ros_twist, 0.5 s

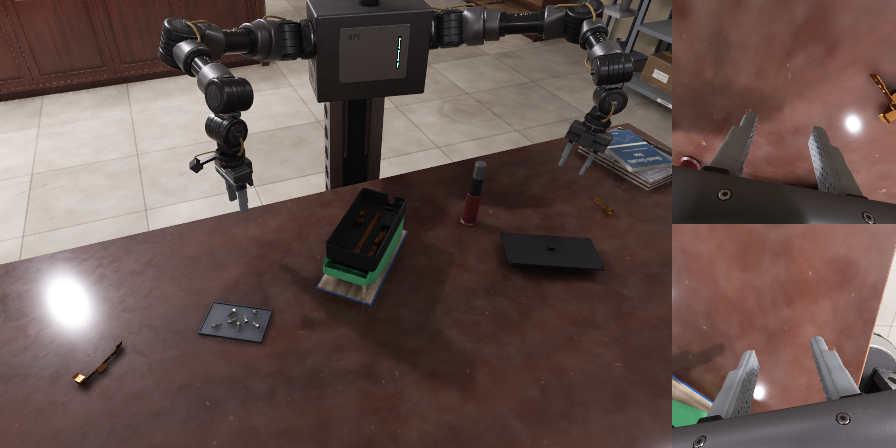R 534 -450 147, 0 0 -100, -91 -42 0, 50. L 508 508 116, 4 -23 -97, 71 69 -13, 50. Base. Camera 1580 -403 922, -75 15 -64, 19 98 0

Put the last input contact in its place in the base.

right_twist: {linear: {x: 0.000, y: 0.000, z: 0.000}, angular: {x: 0.00, y: 0.00, z: 0.00}}
right_gripper: {position: 0.050}
left_twist: {linear: {x: 0.035, y: 0.119, z: -0.037}, angular: {x: -0.19, y: 0.28, z: 1.10}}
left_gripper: {position: 0.050}
cmd_vel: {linear: {x: 0.000, y: 0.000}, angular: {z: 0.000}}
